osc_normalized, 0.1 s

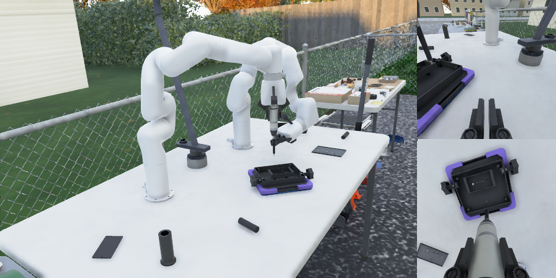R 386 70 283, 1 -1 -100, -88 -48 -1, 33. L 311 237 98, -34 -90 -27, -94 35 1, 6. Camera 1039 -1213 677, -59 74 -32, 80 60 -7

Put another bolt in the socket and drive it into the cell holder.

[0.061, -0.108, -0.035, 0.000, 0.000, 0.000, 1.00, 0.000, 0.000, 0.000, 0.000, 0.000, 0.000, 0.82]
